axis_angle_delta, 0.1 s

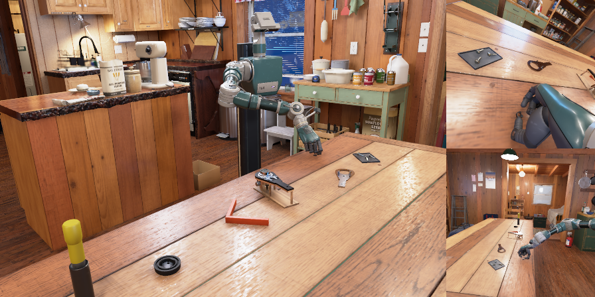R 634 -40 7, 3 20 -98, 99 -15 0, 13, tips 17 27 106, 18 67 107, 7 43 74, -10 40 66, -21 39 60. Base. Camera 1917 -1053 558, -88 38 -30, 41 91 -4

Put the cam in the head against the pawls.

position: 0.1 0.0 -0.4; gripper: 1.3; thumb: 0.0 0.0 0.0; index: 0.0 0.0 0.0; middle: 0.0 0.0 0.0; ring: 0.0 0.0 0.0; little: 0.0 0.0 0.0
